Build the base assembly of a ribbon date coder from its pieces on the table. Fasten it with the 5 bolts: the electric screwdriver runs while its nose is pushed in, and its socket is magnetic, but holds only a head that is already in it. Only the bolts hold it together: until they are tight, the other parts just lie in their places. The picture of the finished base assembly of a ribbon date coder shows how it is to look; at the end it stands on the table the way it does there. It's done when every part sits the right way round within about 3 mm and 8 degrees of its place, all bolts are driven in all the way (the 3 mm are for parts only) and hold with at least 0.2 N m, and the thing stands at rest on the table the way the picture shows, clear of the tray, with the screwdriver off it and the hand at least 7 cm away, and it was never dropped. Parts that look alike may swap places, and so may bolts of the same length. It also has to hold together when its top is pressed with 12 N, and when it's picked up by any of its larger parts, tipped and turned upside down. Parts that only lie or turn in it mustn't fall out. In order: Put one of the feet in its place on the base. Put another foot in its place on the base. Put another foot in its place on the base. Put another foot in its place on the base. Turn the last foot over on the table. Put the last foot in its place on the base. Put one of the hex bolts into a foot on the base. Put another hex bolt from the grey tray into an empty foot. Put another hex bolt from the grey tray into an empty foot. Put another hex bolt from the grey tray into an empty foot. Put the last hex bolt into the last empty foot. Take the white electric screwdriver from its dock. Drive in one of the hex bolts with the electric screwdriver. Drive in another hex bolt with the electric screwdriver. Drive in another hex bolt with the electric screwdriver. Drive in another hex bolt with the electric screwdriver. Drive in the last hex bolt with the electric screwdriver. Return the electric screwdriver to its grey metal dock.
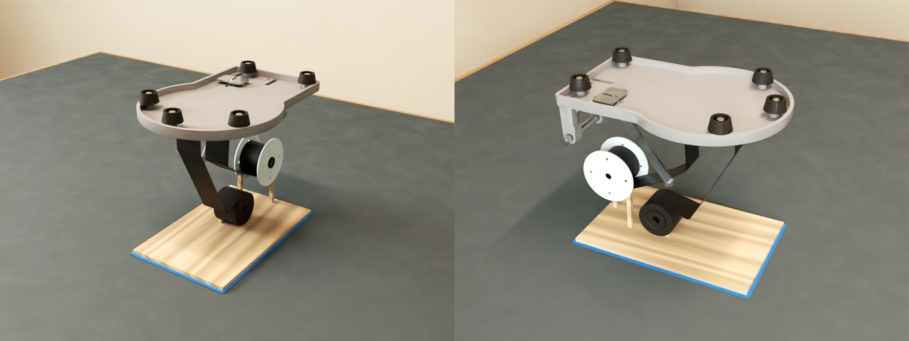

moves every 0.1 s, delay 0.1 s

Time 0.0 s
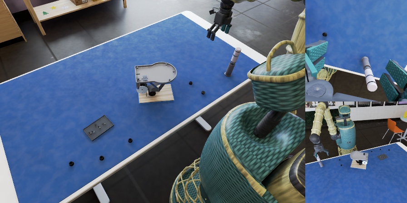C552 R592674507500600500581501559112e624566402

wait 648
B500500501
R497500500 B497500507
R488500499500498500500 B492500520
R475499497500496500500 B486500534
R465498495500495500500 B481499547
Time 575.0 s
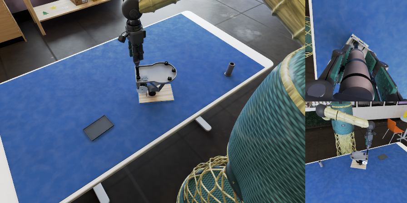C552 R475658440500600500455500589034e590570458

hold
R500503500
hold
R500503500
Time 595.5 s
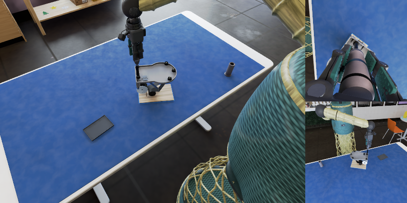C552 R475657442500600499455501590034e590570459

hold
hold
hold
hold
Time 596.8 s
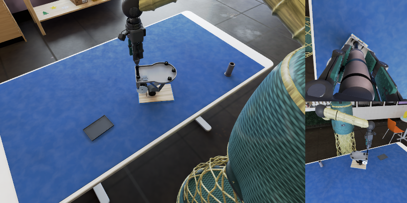C552 R475657442500600499455501590034e591570459

hold
hold
hold
hold
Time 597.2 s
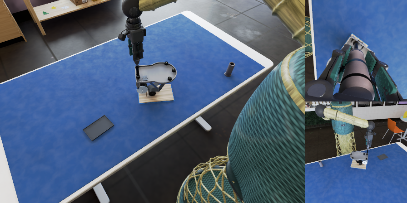C552 R475657442500600499455501590034e591570459

hold
hold
hold
hold
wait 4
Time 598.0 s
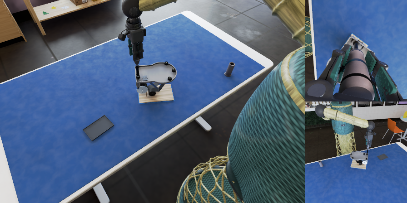C552 R475657442500600499455501590034e591570459

hold
hold
hold
hold
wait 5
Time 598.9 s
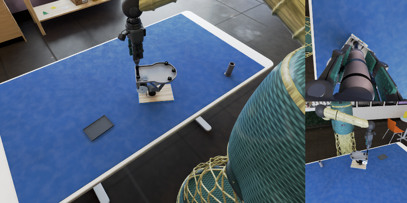C552 R475657442500600499455501590034e591570459

hold
hold
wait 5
R500499499
R500499498
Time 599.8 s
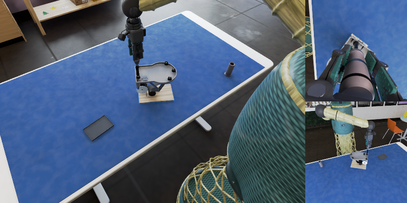C552 R475657442500600499455501590034e591570459

hold
R501499498
R501499498
hold
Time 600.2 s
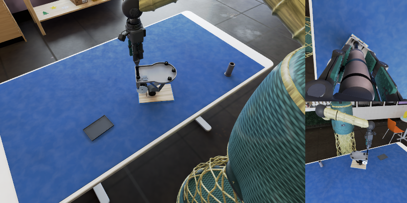C552 R475657441500600499455501589034e590570459

R500498498
R501499498
R501499497
R501499498
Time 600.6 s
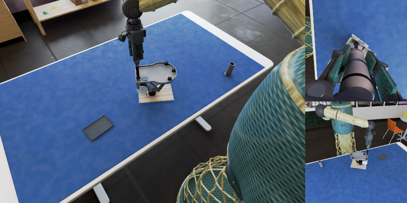C552 R475657440500600499455500590034e590570459

hold
hold
hold
hold
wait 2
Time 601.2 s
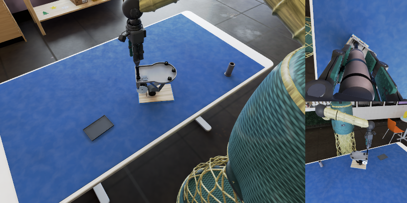C552 R475657440500600499455501590034e591570459

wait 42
R501498499
R501498497502500500500
R501498496503500501500
R501498496503500501500
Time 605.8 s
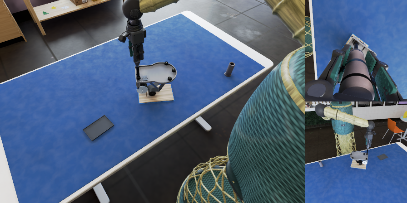C552 R475657439500600501455499589034e590569458

R501498497503500500500
R500499499
hold
R499498501
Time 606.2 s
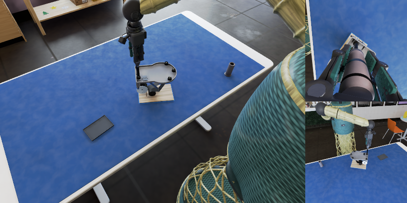C552 R476657439499600504455496589034e590567457

R500498502
hold
R500499501
hold
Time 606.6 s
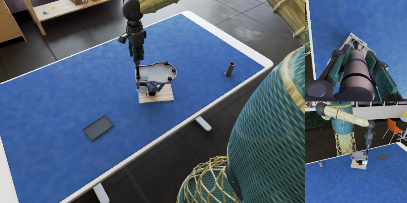C552 R475657439499600504455496589034e590567457

hold
R500498501
hold
hold
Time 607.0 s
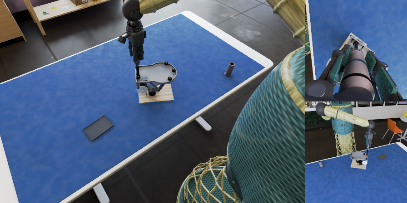C552 R475657440499600504455496589034e590567457

hold
hold
hold
hold
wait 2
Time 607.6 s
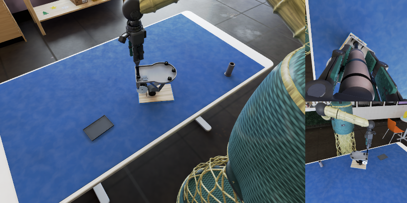C552 R475657440499600504455496589034e590567457

hold
hold
hold
hold
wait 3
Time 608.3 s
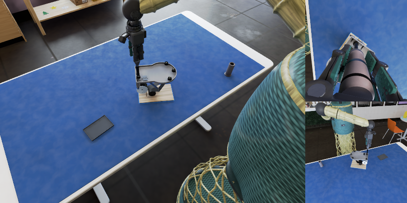C552 R475657440499600504455496589034e590567457

hold
hold
hold
hold
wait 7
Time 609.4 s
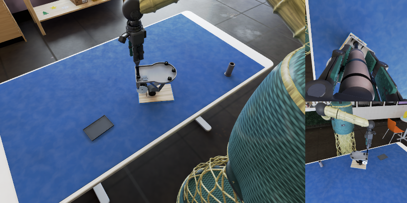C552 R475657440499600504455496589034e590567457

hold
hold
hold
hold
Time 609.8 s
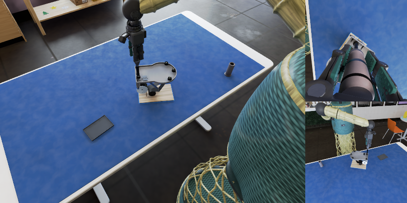C552 R475657440499600504455496589034e590567457

hold
hold
hold
hold
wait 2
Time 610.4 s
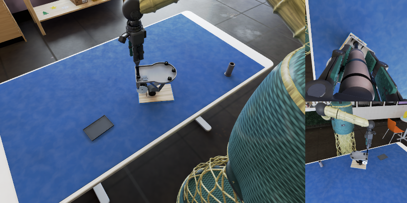C552 R475657440499600504455496589034e590567457

hold
hold
hold
hold
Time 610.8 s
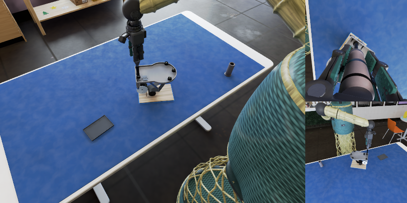C552 R475657440499600504455496589034e590567457

hold
hold
hold
hold
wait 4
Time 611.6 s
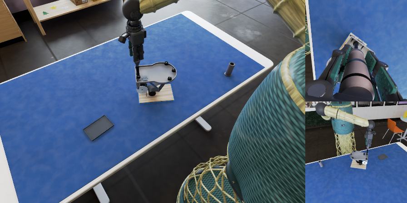C552 R475657440499600504455496589034e590567457

R500499499
hold
R500499498
R500499498
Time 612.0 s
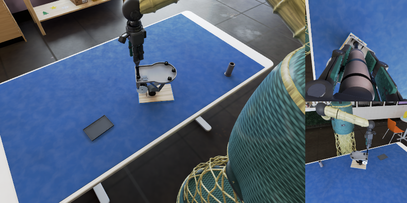C552 R475657440499600504455496589034e590567457

R500499498
hold
R500499499
R500499498
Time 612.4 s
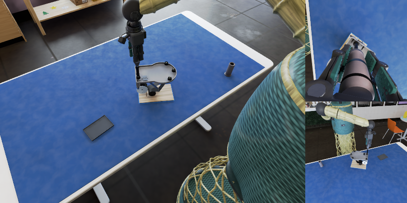C552 R475657439499600504455496589034e590567457

hold
R501499498
hold
hold
